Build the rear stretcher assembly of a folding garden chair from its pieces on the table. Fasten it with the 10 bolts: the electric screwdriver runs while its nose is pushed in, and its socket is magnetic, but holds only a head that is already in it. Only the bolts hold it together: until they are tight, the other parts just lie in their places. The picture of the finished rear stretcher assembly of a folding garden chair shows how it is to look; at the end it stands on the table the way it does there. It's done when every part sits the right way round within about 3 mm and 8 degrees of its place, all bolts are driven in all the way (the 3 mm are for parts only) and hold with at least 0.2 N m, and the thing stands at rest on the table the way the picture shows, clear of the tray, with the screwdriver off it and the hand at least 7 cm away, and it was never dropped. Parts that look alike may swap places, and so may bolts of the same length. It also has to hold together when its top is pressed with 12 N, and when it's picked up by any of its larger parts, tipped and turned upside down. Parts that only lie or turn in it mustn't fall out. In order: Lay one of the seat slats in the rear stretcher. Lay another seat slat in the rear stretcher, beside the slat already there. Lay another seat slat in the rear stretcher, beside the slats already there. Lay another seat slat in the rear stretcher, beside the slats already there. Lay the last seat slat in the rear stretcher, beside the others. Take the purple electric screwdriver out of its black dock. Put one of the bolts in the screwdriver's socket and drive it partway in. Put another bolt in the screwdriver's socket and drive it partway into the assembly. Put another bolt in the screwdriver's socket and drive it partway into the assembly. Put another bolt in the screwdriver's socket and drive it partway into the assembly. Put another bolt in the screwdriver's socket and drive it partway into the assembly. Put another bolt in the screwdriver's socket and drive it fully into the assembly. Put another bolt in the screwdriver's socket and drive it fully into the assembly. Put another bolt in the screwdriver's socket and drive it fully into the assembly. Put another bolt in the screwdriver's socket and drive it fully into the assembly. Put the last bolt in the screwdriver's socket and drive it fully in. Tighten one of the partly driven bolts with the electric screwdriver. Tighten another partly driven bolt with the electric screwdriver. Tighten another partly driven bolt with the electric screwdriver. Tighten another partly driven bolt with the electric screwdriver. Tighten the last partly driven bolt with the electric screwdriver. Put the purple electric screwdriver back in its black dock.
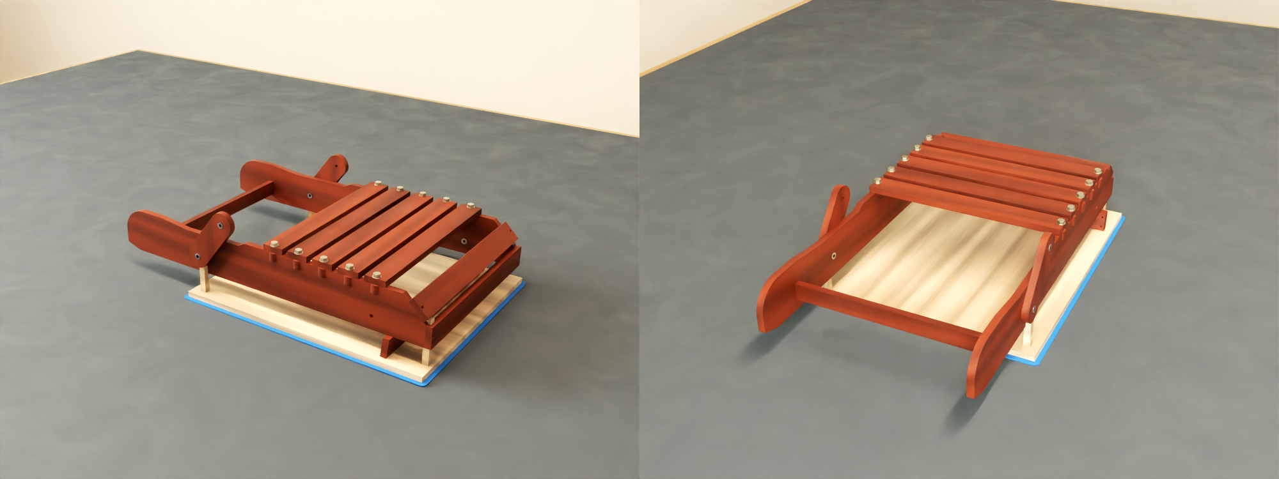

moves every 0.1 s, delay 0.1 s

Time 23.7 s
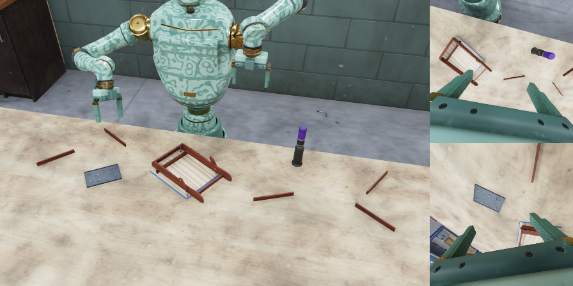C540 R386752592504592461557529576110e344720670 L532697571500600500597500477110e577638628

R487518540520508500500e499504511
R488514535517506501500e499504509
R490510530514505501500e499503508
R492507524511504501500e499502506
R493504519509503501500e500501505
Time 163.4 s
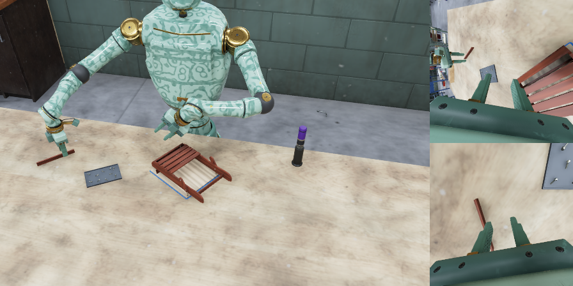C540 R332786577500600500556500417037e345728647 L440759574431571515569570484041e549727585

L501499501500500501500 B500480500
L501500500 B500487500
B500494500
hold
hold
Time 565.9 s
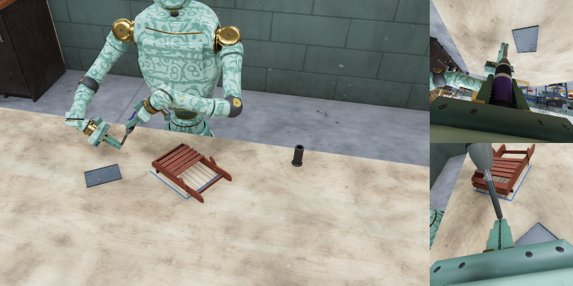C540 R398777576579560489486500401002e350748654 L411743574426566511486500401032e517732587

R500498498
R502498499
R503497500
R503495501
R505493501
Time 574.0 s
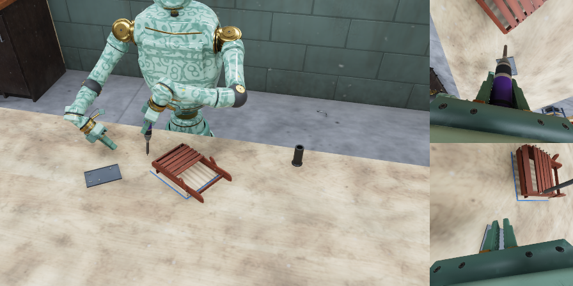C540 R391778575564577491567439457010e355750650 L430742560457590507485500401032e520713578

R498506499477467511500 L509508494499500495500
R498506499478466511500e510503494 L504509498
R498506498479465511500 L501505500
R498506499480465511500
R498506499482464511500e509503495 L500499501
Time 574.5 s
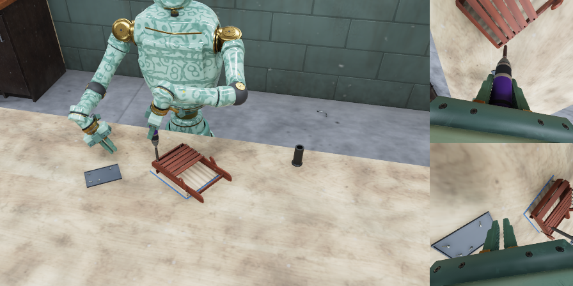C540 R390782573552585493582453533010e360751647 L435745556465594506485500401032e521711578

R497506499483464511500
R497505499483463510500
R497505499484463510500e508502496
R498505499486462510500
R498506499487462510500
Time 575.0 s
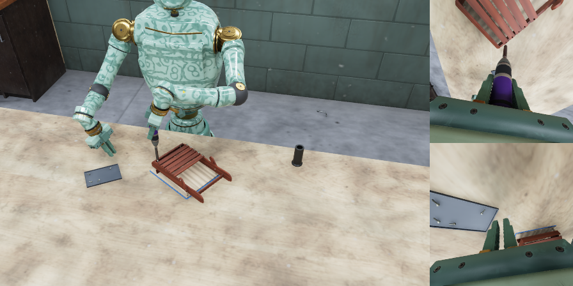C540 R388785572539592495543487589010e364753645 L435745557465594506485500401032e521711578

R497506499488461510500
R498506499489460510500e507502496
R498505499490460509500
R498505499491460509500
R497505498492460509500
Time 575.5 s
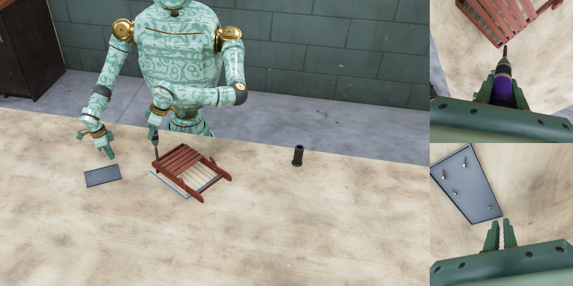C540 R387789571524597498470509595010e367753642 L435745557465594506485500401032e520711578

R497505498494460509500e505499496
R498505499495460509500
R498505499496460508500
R497505499498461508500
R498504499499464507500
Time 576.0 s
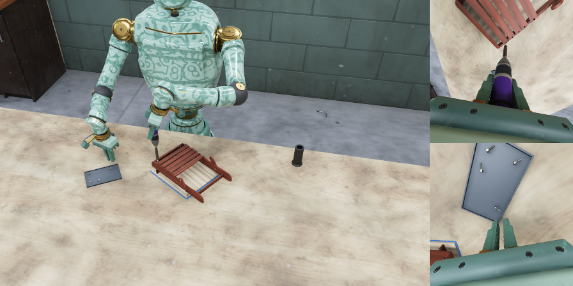C540 R386792570508600500412507546010e368752640 L435745557465594506485500401032e521711578

R499503499499472505500
R499502500499481503500e502501499
R499500500500491502500
hold
hold
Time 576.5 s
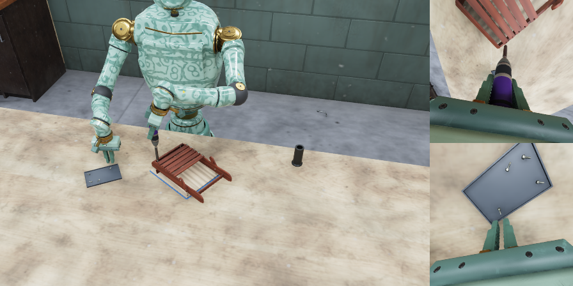C540 R385794569499600501400499503010e368751639 L435745557465594506485500401032e521711578

hold
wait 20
L501499501
L502501500
L503502500
L502503500
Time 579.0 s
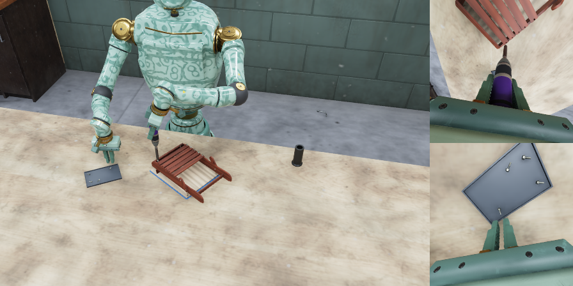C540 R385794569499600501400499503010e369751639 L436746557465594506485500401032e521711578

L501503500
L500503501
L500502501
L500501501
L500501501
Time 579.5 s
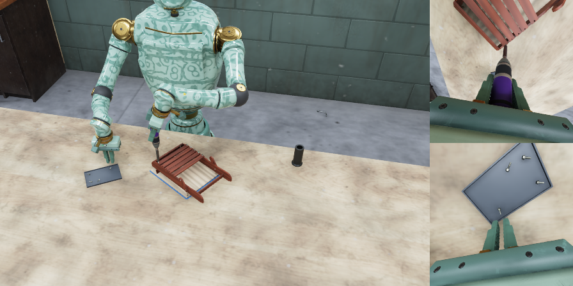C540 R385794569499600501400499503010e369751639 L436748556465594506485500401032e521713578

L500501501e498504501
L501501501
hold
hold
hold
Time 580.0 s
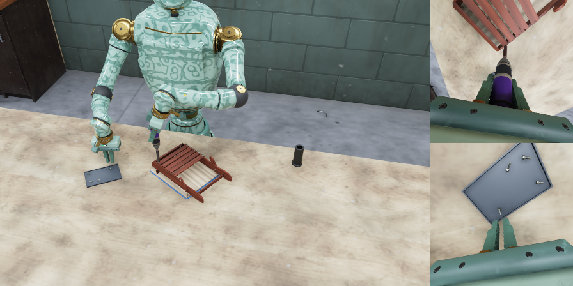C540 R385794569499600501400499503010e369751639 L436749557465594506485500401032e521714579

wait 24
L500499501
L500501501
hold
L500501501
hold
L501500500
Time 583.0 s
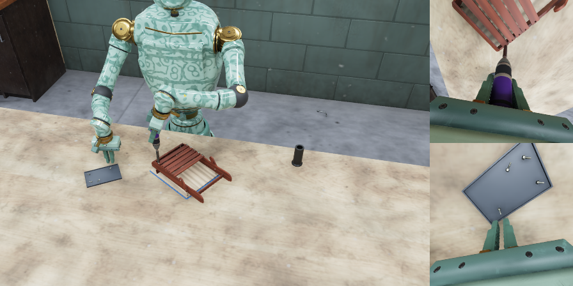C540 R385794569499600501400499503010e369751639 L436750557465594506485500401032e521715579

L501500501
L501500502
L500500503500500499500
L499500502
L499500501
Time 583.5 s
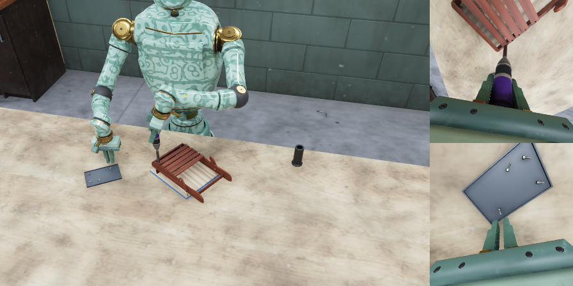C540 R385794569499600501400499503010e369751639 L436750557465594505485499401032e521715579

L499499499
L500500499
L501500500
hold
L501500501
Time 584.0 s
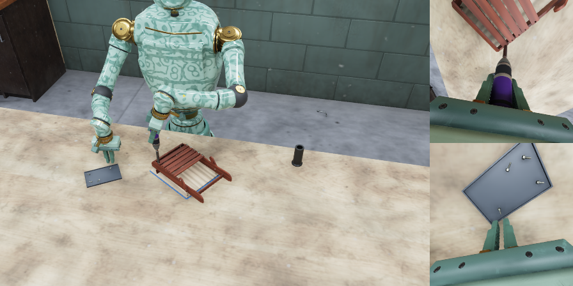C540 R385794569499600501400499503010e369751639 L436750557466594505485500401032e521715579

hold
hold
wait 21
L501500501
hold
L501500502
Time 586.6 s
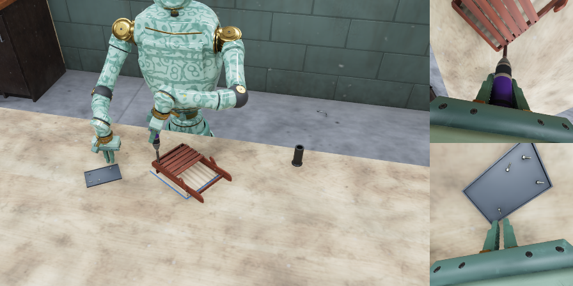C540 R385794569499600501400499503010e369751639 L436750557465594505485500401032e521715579

L500500502
L499500502
L498500501
L499500500
L500500499
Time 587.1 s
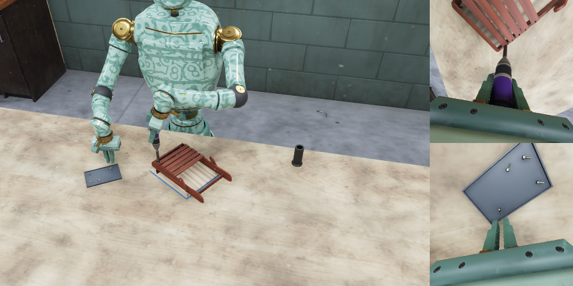C540 R385794569499600501400499503010e369751639 L436750557466594505485500401032e521715579

L501500500
L501501501
hold
L500501501
hold
hold
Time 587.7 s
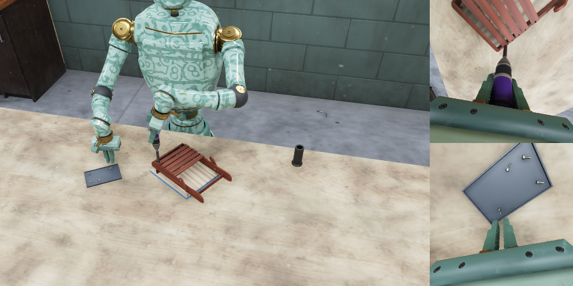C540 R385794569499600501400499503010e369751639 L436750557466594505485500401032e521715579

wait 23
L500502501
L500503501
L501505501
L501505501
hold
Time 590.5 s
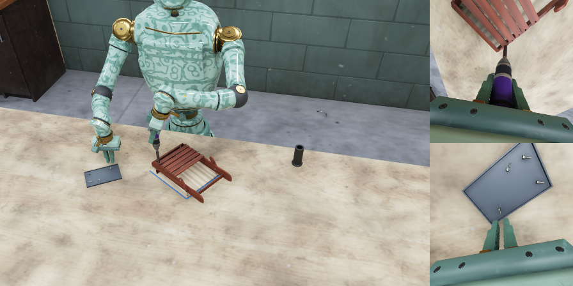C540 R385793569499600501400499503010e369751639 L436751557466594505485500401032e521715579

L500504500
L500504501
L500504501
hold
hold
